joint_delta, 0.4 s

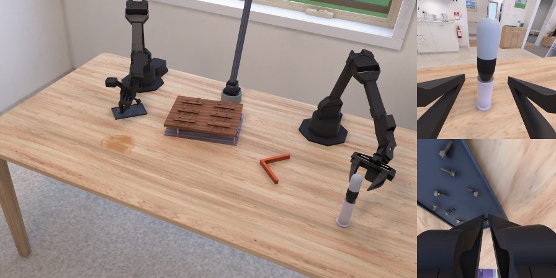R joints 29 8 124 -28 55 -63, 371 -387 26, 14 -37 -92, 94 35 0, 6. L joints -42 17 113 97 55 52, 525 666 142, 92 -27 -29, -28 -96 0, 62. Camera 1721 614 1085, -74 -31 -59, -42 91 4

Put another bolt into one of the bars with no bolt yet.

R514500407615547437494
